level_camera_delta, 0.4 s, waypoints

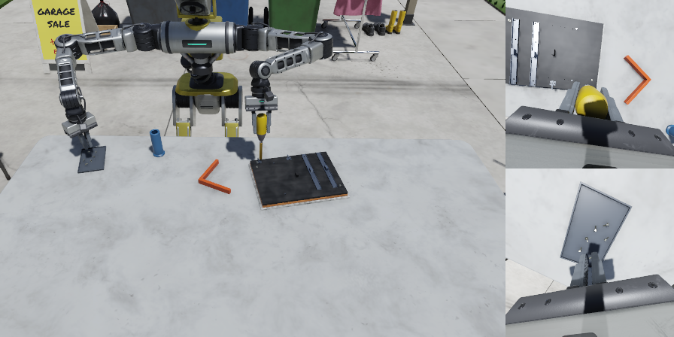R -649 925 1184, 0 100 1, -68 1 -73, 8. L 35 799 1112, 3 93 -37, -100 0 -8, 37. Base. Camera 978, 0 66 75, 100 0 0

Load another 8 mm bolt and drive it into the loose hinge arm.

R500500500500500500501 L499508500500500500490
